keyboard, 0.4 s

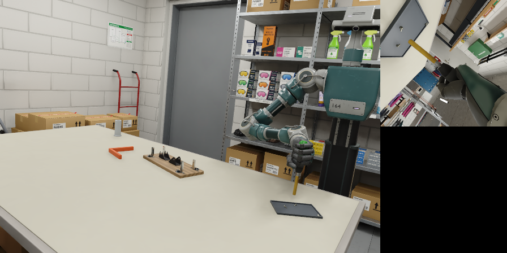R 347 248 926, -82 8 -57, 58 16 -80, 0, tips 35 65 102, 20 39 66, 6 37 67, -9 33 62, -22 32 59. Base. Camera 420, 2 18 98, 100 -9 0

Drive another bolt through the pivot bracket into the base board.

> d8 f19 s6 k1 q4
